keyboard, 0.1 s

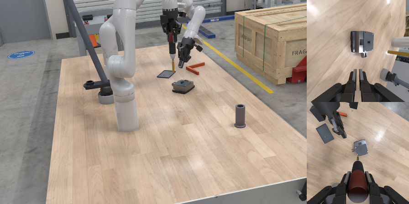R 54 460 1774, 0 100 0, 63 0 -77, 33. L 101 647 1909, -37 76 -54, -43 -65 -62, 6. Camera 753, -4 41 91, 100 9 0

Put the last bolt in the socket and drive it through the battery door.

R> x9 L> a3 f1 w3 i3 q5 j2 z2
